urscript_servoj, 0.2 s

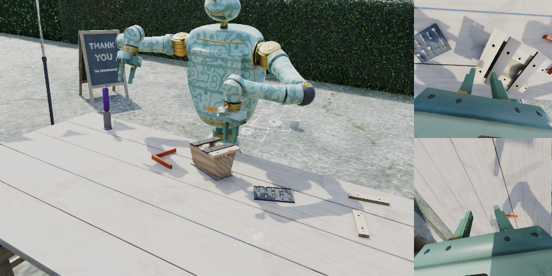R joints 82 72 -59 131 118 -115 14, 426 -309 307, 34 0 -94, -92 18 -34, 48. L joints 66 51 -62 109 114 -121 -97, 456 260 166, 0 0 -100, -18 -98 0, 34. Torso joints 323. Base. Camera 1634 830 692, -80 -46 -38, -51 86 4
servoj([1.4273, 1.2610, -1.0309, 2.2913, 2.0644, -2.0110, 0.2523]) # right
rq_move(145) # right
servoj([1.1479, 0.8945, -1.0803, 1.9093, 1.9963, -2.1203, -1.6930]) # left
rq_move(177) # left
set_torso([0.323])
set_base([0.000, 0.000, 0.0000])

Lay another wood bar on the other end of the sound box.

servoj([1.1537, 0.9733, -1.1133, 2.0022, 2.0084, -2.0825, -1.4434]) # left
